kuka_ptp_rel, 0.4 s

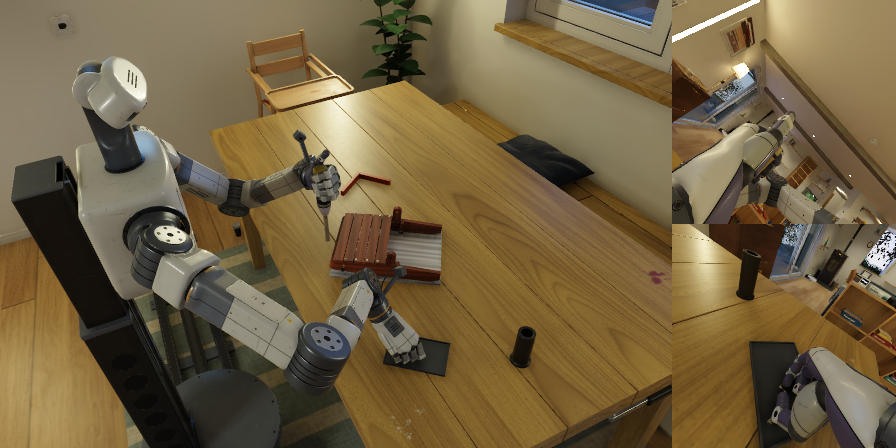R joints 61 52 -93 101 31 -87 141, 535 -343 -3, 21 5 -98, 24 -97 0, 2, tips 18 35 105, 18 59 107, 7 43 72, -10 40 64, -21 39 58. L joints 37 10 -41 104 126 -42 17, 394 -131 414, -72 -65 24, -69 64 -33, 0, tips 69 -93 80, 22 -49 86, 5 -43 81, -11 -41 78, -29 -44 74. Torso joints 679. Base. Camera 132 -1003 1037, 27 73 -63, 92 -40 -7

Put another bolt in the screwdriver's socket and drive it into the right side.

R: PTP_REL {A1 0.04, A2 0.00, A3 0.01, A4 0.02, A5 0.02, A6 -0.05, A7 -0.02}
R: GRIP(0.0)
R: SET_thumb({thumb_x 0.1, thumb_y 1.6, thumb_z 0.2})
R: SET_index({index_x 0.0, index_y -1.6, index_z 0.2})
R: SET_middle({middle_x 0.1, middle_y 0.0, middle_z -2.8})
R: SET_ring({ring_x 0.0, ring_y 0.0, ring_z -2.4})
R: SET_little({little_x 0.1, little_y 1.0, little_z -1.6})
